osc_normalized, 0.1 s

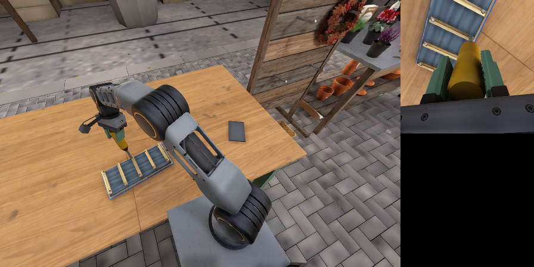R 523 306 221, -19 19 -96, 69 72 0, 36. Base. Camera 8 138 774, 56 -23 -79, -38 -92 0

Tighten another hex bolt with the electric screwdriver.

[0.000, 0.000, -0.003, 0.000, 0.000, 0.000, 0.45, 0.000, 0.000, 0.000]
